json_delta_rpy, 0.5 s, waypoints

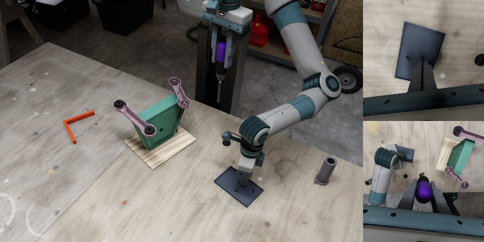R 509 284 431, 0 0 -100, -16 -99 0, 33. L 565 444 15, -1 3 -100, -98 -19 0, 2. Base. Camera 1257 615 976, -61 -38 -70, -53 85 0

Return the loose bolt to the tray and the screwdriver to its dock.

{"right": {"position": {"x": 0.9, "y": 0.5, "z": 0.2}, "rotation": {"roll": -0.3, "pitch": 0.1, "yaw": -0.6}, "grip": 0.18}, "left": {"position": {"x": 0.3, "y": 0.4, "z": 0.3}, "rotation": {"roll": 0.1, "pitch": 0.2, "yaw": 0.0}, "grip": 0.03}, "base": {"forward": 0.0, "left": -0.2, "turn_left": 0.0}}
